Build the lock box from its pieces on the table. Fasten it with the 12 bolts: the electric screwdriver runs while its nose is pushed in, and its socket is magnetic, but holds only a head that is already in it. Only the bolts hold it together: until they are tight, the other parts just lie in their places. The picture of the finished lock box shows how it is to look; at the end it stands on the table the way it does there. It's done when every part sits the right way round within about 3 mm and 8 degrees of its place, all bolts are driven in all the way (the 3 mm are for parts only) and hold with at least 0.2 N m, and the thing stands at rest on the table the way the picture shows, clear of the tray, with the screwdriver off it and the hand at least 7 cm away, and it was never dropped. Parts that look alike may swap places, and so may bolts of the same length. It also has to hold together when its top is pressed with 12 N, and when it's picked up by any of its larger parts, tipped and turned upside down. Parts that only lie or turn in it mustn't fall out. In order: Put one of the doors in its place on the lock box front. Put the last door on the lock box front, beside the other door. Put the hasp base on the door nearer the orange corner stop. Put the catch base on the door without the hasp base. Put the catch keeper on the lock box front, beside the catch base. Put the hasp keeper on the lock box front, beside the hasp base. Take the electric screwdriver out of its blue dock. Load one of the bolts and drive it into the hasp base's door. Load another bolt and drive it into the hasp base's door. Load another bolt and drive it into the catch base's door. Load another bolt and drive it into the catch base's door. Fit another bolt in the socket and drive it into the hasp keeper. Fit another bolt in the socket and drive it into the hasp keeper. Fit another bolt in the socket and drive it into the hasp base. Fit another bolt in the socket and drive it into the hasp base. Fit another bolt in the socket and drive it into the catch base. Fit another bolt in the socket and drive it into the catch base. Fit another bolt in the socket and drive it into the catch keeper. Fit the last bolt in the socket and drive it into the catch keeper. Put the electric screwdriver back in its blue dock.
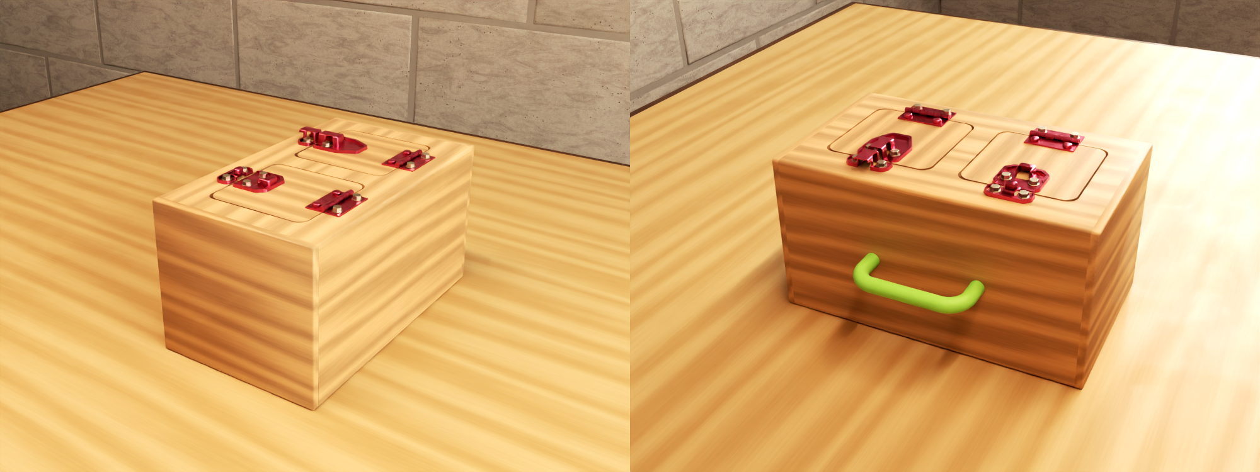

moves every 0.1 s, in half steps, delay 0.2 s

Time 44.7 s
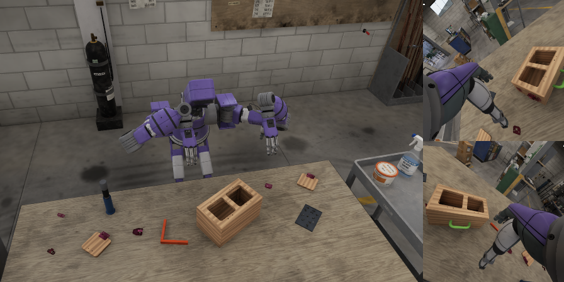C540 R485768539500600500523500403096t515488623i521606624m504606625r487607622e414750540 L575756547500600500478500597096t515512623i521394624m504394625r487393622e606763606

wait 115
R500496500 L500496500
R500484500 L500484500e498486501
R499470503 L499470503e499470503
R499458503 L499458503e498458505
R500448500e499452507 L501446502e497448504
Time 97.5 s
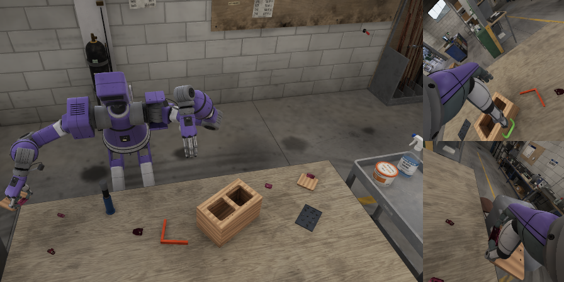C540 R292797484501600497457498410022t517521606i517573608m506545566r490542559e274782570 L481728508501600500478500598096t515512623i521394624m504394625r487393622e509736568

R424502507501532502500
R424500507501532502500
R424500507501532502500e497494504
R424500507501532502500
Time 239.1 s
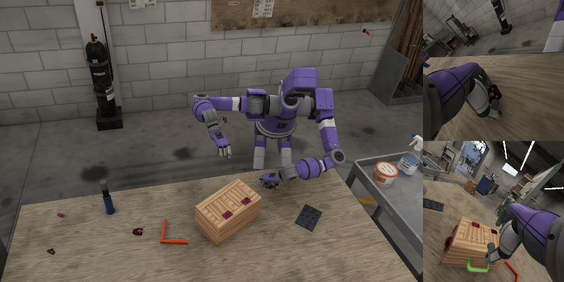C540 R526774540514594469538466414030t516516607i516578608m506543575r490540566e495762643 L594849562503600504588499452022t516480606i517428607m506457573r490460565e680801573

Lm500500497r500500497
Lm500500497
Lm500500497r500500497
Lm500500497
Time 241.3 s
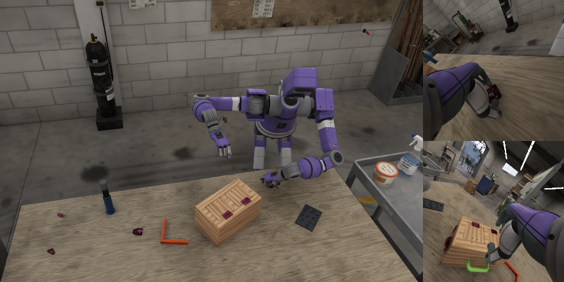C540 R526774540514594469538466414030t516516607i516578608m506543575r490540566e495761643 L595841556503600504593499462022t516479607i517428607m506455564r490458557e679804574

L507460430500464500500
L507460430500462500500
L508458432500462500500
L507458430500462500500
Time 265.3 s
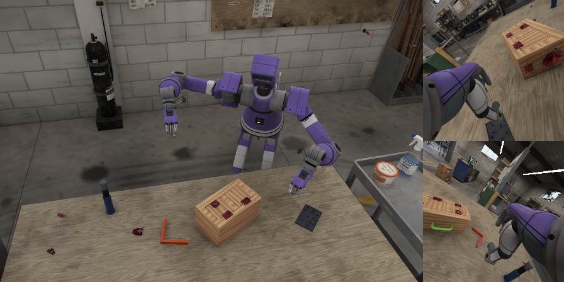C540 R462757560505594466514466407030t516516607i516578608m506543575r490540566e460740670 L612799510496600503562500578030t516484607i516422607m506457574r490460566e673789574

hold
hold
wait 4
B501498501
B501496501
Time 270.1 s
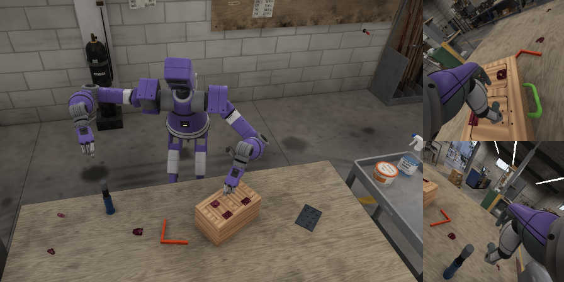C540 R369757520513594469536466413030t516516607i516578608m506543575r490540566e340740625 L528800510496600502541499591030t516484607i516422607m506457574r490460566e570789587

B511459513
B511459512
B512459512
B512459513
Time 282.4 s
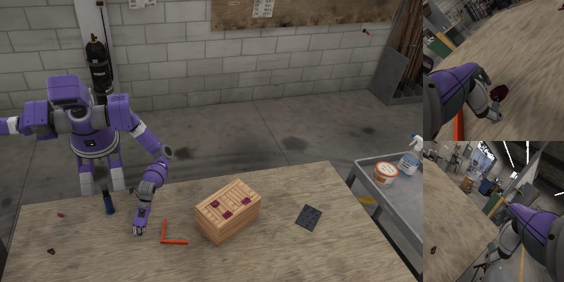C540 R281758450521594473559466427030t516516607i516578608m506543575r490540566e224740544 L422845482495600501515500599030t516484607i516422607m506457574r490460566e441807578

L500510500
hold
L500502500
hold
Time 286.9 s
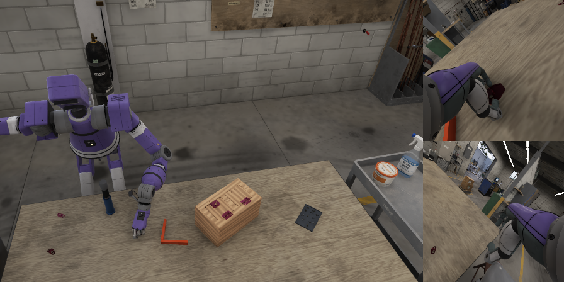C540 R281758450521594473559466427030t516516607i516578608m506543575r490540566e224740544 L421849482495600501515500599022t517479607i517428607m506456567r490460559e440807579

Lr500499499
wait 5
Lt499497499e511492499
hold
hold
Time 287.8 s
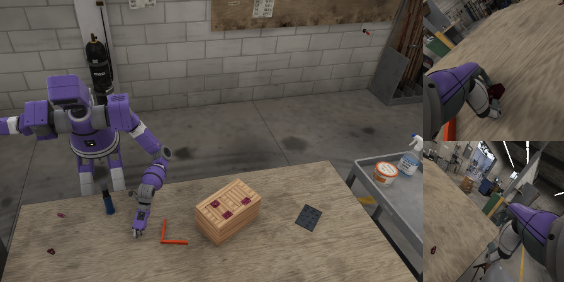C540 R281758451521594473559466427030t516516607i516578608m506543575r490540566e224740544 L421849482495600501515500599023t517479607i517428607m506455564r490458558e441807578

hold
hold
hold
hold
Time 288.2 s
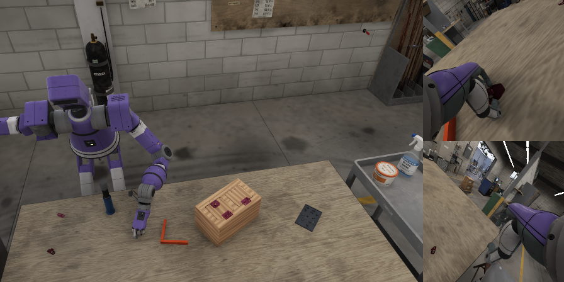C540 R281757451521594473559466427030t516516607i516578608m506543575r490540566e224740544 L421849482495600501515500599023t516479607i517428607m506455564r490458558e442806578

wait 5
L500498500
L503488501
L507476501500496500500
L512464503500490500500
L519454507500482500500
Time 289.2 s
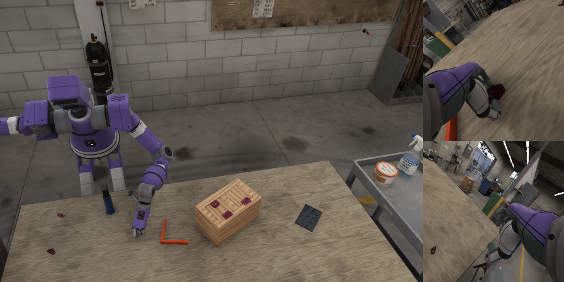C540 R281758450521594473559466427030t516516607i516578608m506543575r490540566e224740544 L422846482495600501514500599023t516479607i517429608m506455564r490458558e443806579

L527442510500476500500
L533438513500470500500
L540434515500466500500
L540432515500464500500
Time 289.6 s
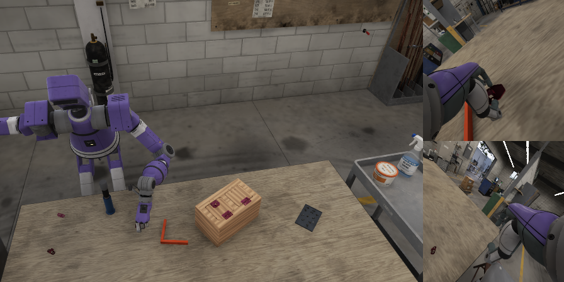C540 R281757450521594473559466427030t516516607i516578608m506543575r490540566e224740544 L427835484495600499497500600022t516479607i517429608m506455564r490458558e445804580

L540432515500464500500
L540432515502464499500
L540432515502464499500
L540430515500464500500
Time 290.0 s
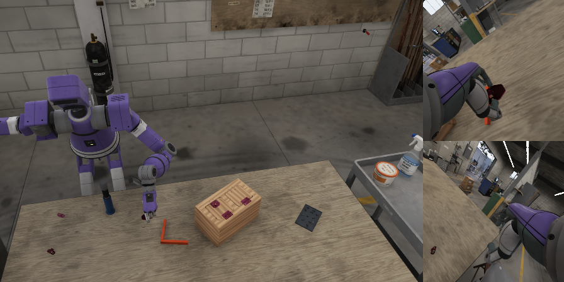C540 R281757450521594473559466427030t516516607i516578608m506543575r490540566e224740544 L436820488495600498470500595022t516479607i517429608m506455564r490458558e448801579

L540434515502464499500
L542436514502464499500
L545442516500464500500
L549454519500464500500
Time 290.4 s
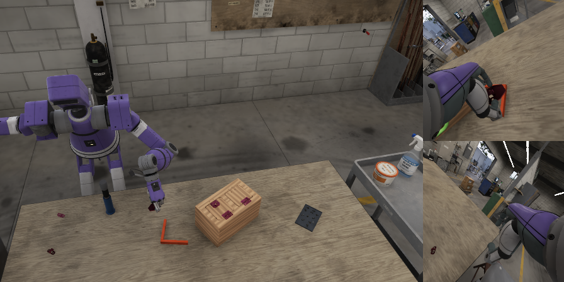C540 R281758450521594473559466427030t516516607i516578608m506543575r490540566e224740544 L445805491496600497445500583022t516479607i517429608m506455564r490458558e450798574

L555468523502466499500
L565480525502464499500
L570490527502464499500t501496499e525472521
L573496530502464499500
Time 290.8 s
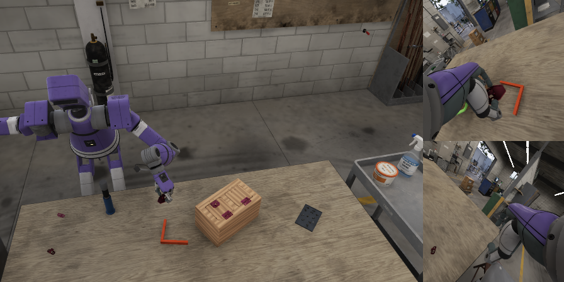C540 R281758450521594473559466427030t516516607i516578608m506543575r490540566e224740544 L457797495497600496424500565022t516479607i517429608m506455564r490458558e453795573

L575498529500464500500e520480524
L574500527500464500500
L576500526499462498500
L575500529501464497500
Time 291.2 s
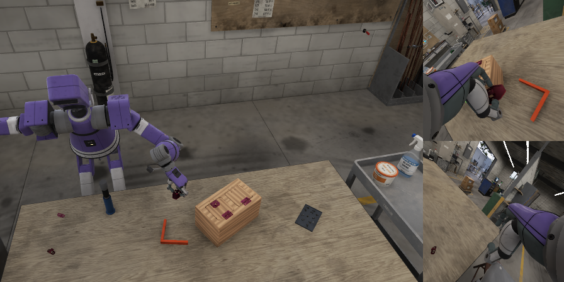C540 R281758451521594473559466427030t516516607i516578608m506543575r490540566e224740544 L474797502497600495409500542022t517479607i517429608m506455564r490458558e458790578

L573500530502464499500
L573500530500464500500
L575500529499462498500
L574500527501464497500
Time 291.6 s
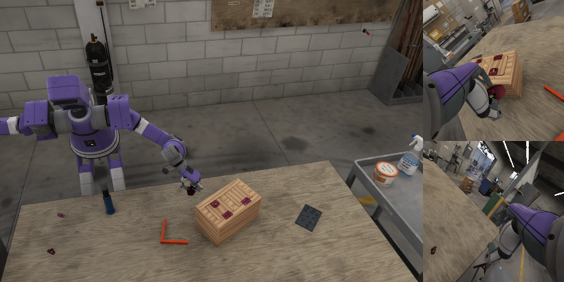C540 R281757450521594473559466427030t516516607i516578608m506543575r490540566e224740544 L490797508499600495401500516022t517479607i517429608m506455564r490458558e459788579

L574502527502464499500
L573504528500464500500
L574504527499464498500
L575506529501464497500
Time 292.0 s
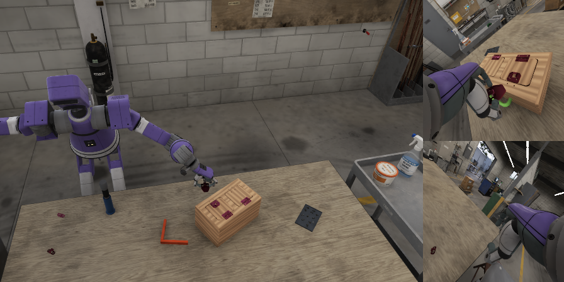C540 R281758450521594473559466427030t516516607i516578608m506543575r490540566e224740544 L506797514500600495401500489022t517479607i517429608m506455564r490458558e461785578

L573508528501464497500
L572510526499464498500
L566508522500468500500
L555506519500474500500
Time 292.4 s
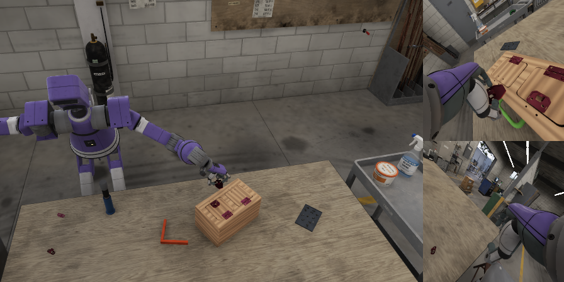C540 R281758450521594473559466427030t516516607i516578608m506543575r490540566e224740544 L523799521502600495408500462022t517479607i517429608m506455564r490458558e462781573

L542504514501480497500
L528502509501486497500
L516502506
L505500502499498498500
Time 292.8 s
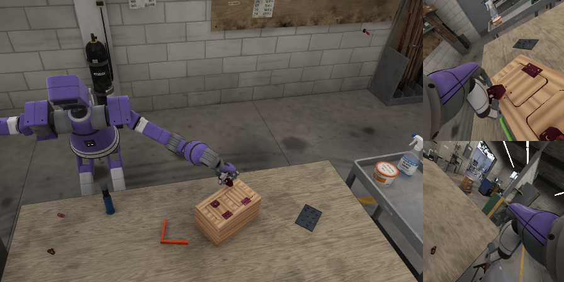C540 R281758450521594473559466427030t516516607i516578608m506543575r490540566e224740544 L533800524502600496415500447022t517479607i517429608m506455564r490458558e463776568

L502500499
hold
hold
hold
hold
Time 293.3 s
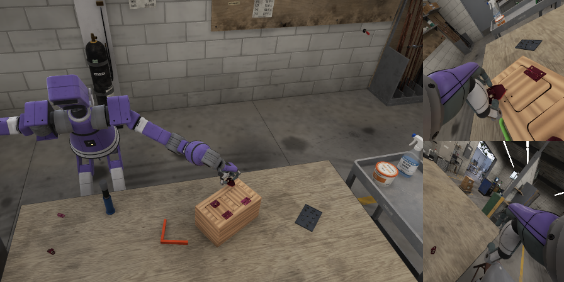C540 R281758450521594473559466427030t516516607i516578608m506543575r490540566e224740544 L533800524503600496415501447022t517479607i517429608m506455564r490458558e463776568

B499495502
B499488504
B498483505
L496496500 B498485504
Lt499497498 B499492503
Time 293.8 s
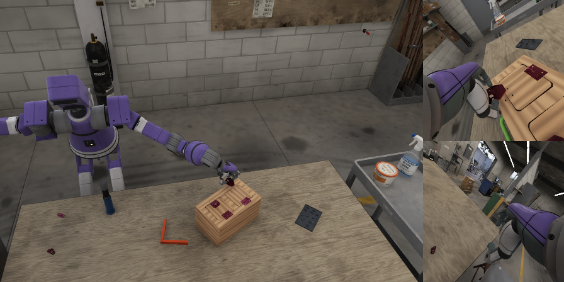C540 R280757450521594474559466427030t516516607i516578608m506543575r490540566e221740542 L531800526503600496416500446022t517479607i517429608m506455564r490458558e459776569

hold
hold
Lt500497499
hold
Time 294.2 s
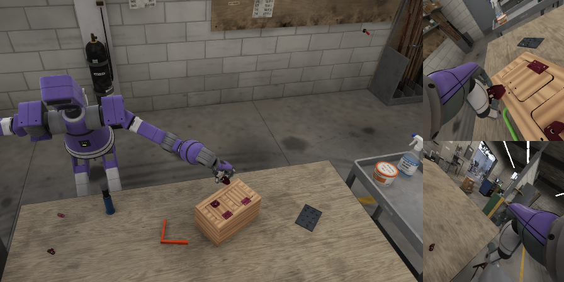C540 R277757449522594474560466427030t516516607i516578608m506543575r490540566e219740542 L528800527503600496416501445022t516479607i517428608m506455564r490458558e458776569

hold
hold
hold
hold
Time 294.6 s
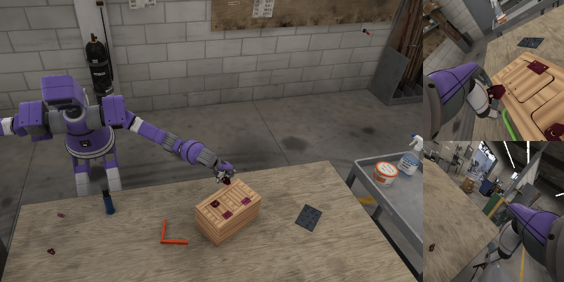C540 R277758449522594474560466427030t516516607i516578608m506543575r490540566e219740542 L528800527503600496416501445022t516479607i517428608m506455564r490458558e458776569

hold
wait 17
L502500499
L505502496499500498500
L509506491496500497500
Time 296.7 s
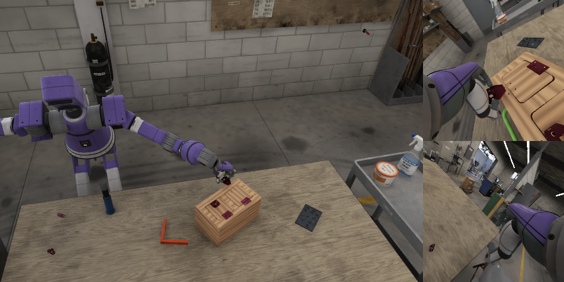C540 R277758449522594474560466427030t516516607i516578608m506543575r490540566e219740542 L528800527503600496416501445022t516479607i517428608m506455564r490458558e458776569

L516512486494498496500
L523516483493498494500
L527516478492498493500
L529516478492498493500
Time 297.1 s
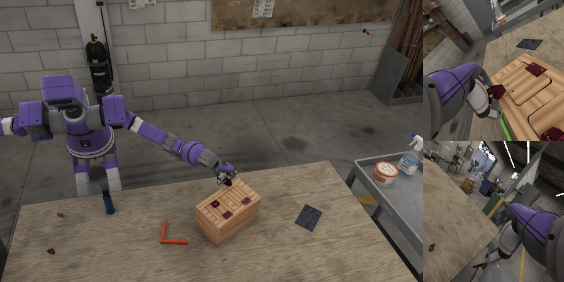C540 R277757449522594474560466427030t516516607i516578608m506543575r490540566e219740542 L531802524505600493417501445022t516479607i517428608m506455564r490458558e457776566

L529518478492498493500
L524518480494498492500
L517516485495500494500
L511516490496500495500
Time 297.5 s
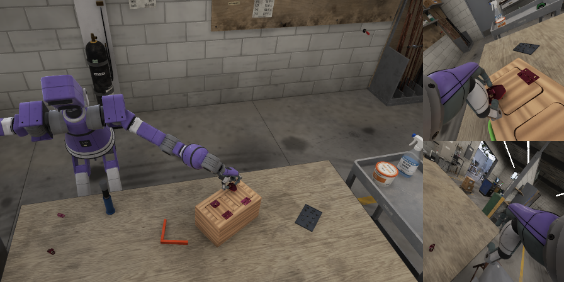C540 R277758449522594474560466427030t516516607i516578608m506543575r490540566e219740542 L537806519510599488417502444022t516479607i517429608m506455564r490458558e456774561

L505514496
L500514500
L498508501
L500504500t500498499i500503499
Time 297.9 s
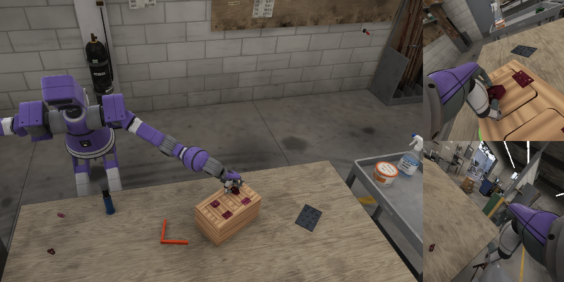C540 R277758449522594474560466427030t516516607i516578608m506543575r490540566e219740542 L539809517513598485418503443022t516479607i517429608m506455564r490458558e456774560

L500502500t500499500i500501500
Lt500501500i500499500
Lt500502500i500498500
Lt500503500i500497500
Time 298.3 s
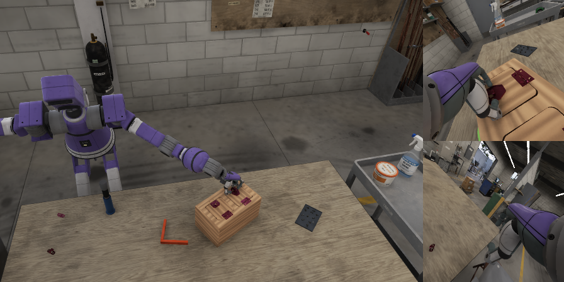C540 R277758449522594474560466427030t516516607i516578608m506543575r490540566e219740542 L539810517513598485418503443022t516479607i517428608m506455564r490458558e456775560

Lt499505500i499494499m500501504r500501504
Lm500500506r500501505
Lt500502500i499497500m500500506r500501506
Lm500500506r500501505
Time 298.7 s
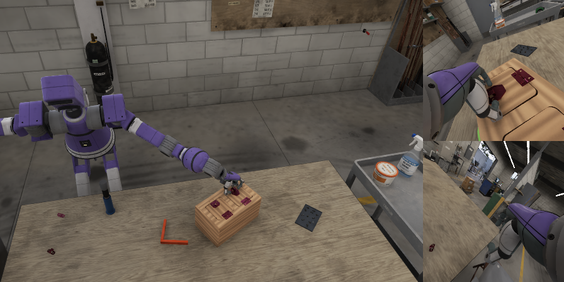C540 R277758449522594474560466427030t516516607i516578608m506543575r490540566e219740542 L539810517513598485418503443028t516483607i517424608m506456566r490459559e456775560

hold
hold
Lm500500501r500500501
Lm500500501
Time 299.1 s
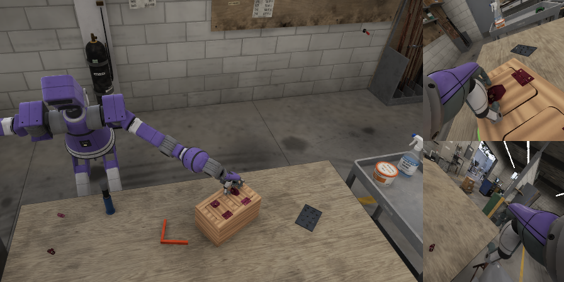C540 R277758449522594474560466427030t516516607i516578608m506543575r490540566e219740542 L539810517513598485418503443030t516484607i516422608m506456574r490460566e456775560

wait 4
L500498500
L500494500
L498486501
L495480504
L491476509
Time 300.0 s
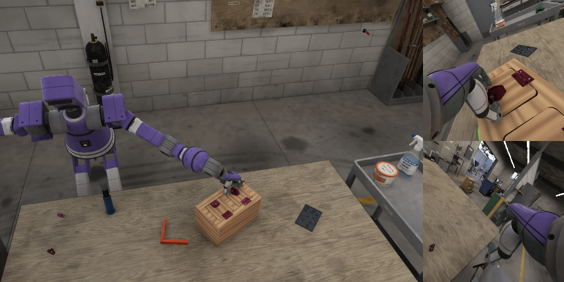C540 R277758449522594474560466427030t516516607i516578608m506543575r490540566e219740542 L539808518513598485418503443030t516484607i516422608m506456574r490460566e456774561

L484476512
L479476516
L477478517
L483482515
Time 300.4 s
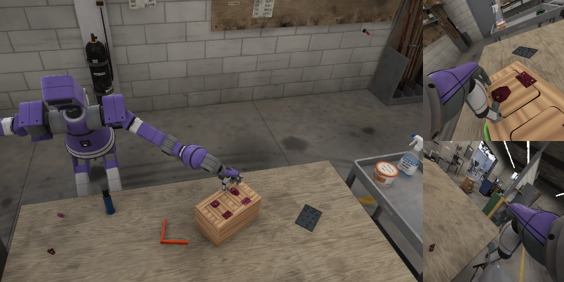C540 R277758449522594474560466427030t516516607i516578608m506543575r490540566e219740542 L536803520513598485418503443030t516484607i516422608m506456574r490460566e456776565

L489490510
L494494505
hold
hold
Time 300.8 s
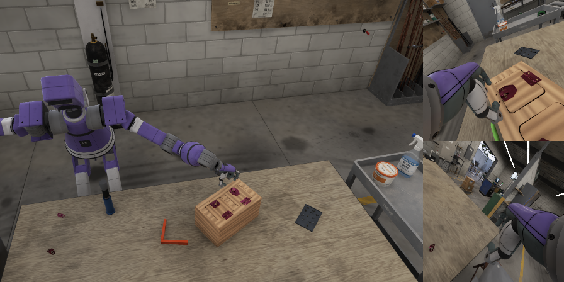C540 R277758449522594474560466427030t516516607i516578608m506543575r490540566e219740542 L533801522513598485418503443030t516484607i516422608m506456574r490460566e457778569

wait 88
R500502500
R504508500500498500500 L500496500
R510518498503496501500 L500492500
R516534497504494503500 L499486498
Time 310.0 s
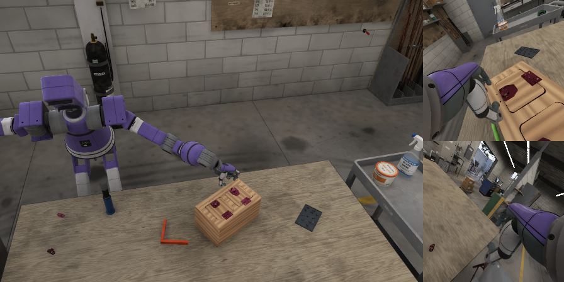C540 R277758449522594474560466428030t516516607i516578608m506543575r490540566e219740542 L533800522513598485418502443030t516484607i516422608m506456574r490460566e457778569

R525550497506490504500 L496480497500504500500
R533564496507486506500 L492476497502508499500
R537574494507484506500 L485476496502514499500
R541582494507482506500 L476478491504522498500
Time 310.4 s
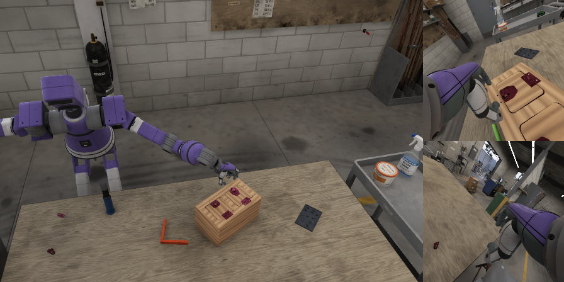C540 R282766448521595478565470430030t516516607i516578608m506543575r490540566e220743537 L533797522513598485417503445030t516484607i516422608m506456574r490460566e457777569

R542586496508482507500 L468484488504528498500
R542584496508482507500 L463488486505532497500
R542584496508482507500 L463488486505534497500e501508535
R544586495509482509500 L460488485504536498500
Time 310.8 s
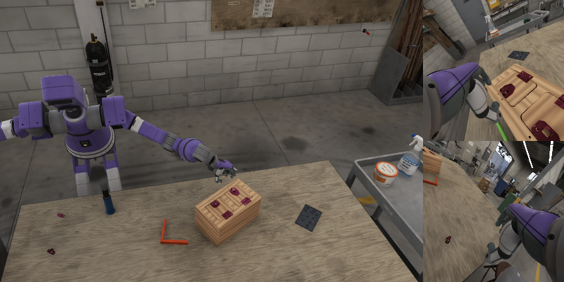C540 R291784448519597487575477438030t516516607i516578608m506543575r490540566e223750529 L527793520512598486408505460030t516484607i516422608m506456574r490460566e457779574

R543584493509482509500 L460490485503536496500
R546584494506482508500 L460490485503536496500
R546582494506482508500e536538459 L460488485503536496500
R546586494506482508500 L458488486505536496500
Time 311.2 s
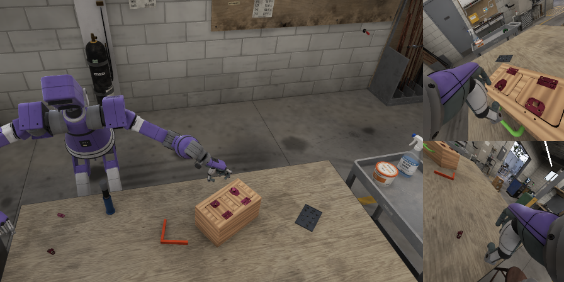C540 R300803447514599495584486448030t516516607i516578608m506543575r490540566e230759519 L518790517511598486401509486030t516484607i516422608m506456574r490460566e457781581

R543586493504482509500 L461490487503534496500
R544584495505482511500 L460488485502536495500
R544580495505482511500 L458488486502536495500
R536566497503486507500 L460490485500536496500
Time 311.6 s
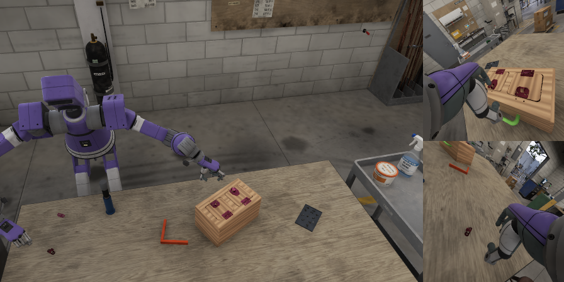C540 R309821446508600501591493460030t516516607i516578608m506543575r490540566e240769510 L509788514511598485402513513030t516484607i516422608m506456574r490460566e457782586

R530554497503490505500 L460490485500536496500
R519538498502492504500 L458488486500534496500
R513524499502494504500 L458488486500536496500
R504510500 L461490487500536496500
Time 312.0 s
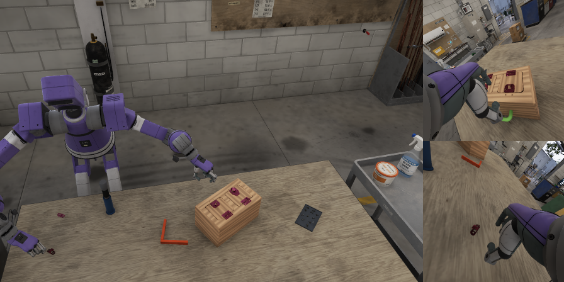C540 R317835445502600505595499469030t516516607i516578608m506543575r490540566e249775505 L500785510511598484410517539030t516484607i516422608m506456574r490460566e456784590

L461490487500536496500
L460488485500536496500
L460488485499534494500
L460490485497534495500
